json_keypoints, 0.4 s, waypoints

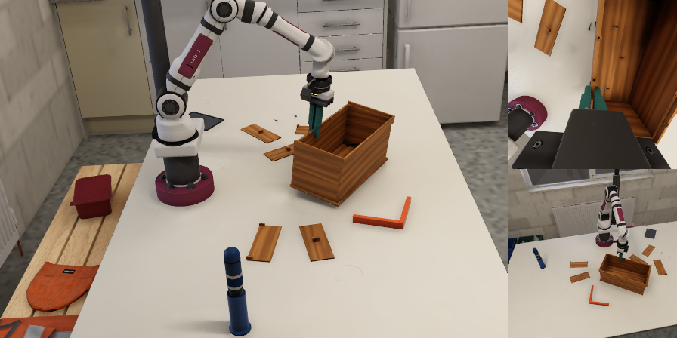R 383 36 158, -12 5 -99, 84 -53 -12, 5. Camera 363 -1603 975, -8 87 -49, 100 5 -8
{"arm": {"points": [397.4, 30.3, 277.4, 372.8, 42.5, 159.8, 393.9, 29.1, 156.8]}}

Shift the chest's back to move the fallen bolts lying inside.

{"arm": {"points": [376.3, 37.1, 266.3, 362.8, 45.1, 146.9, 379.6, 34.3, 146.0]}}
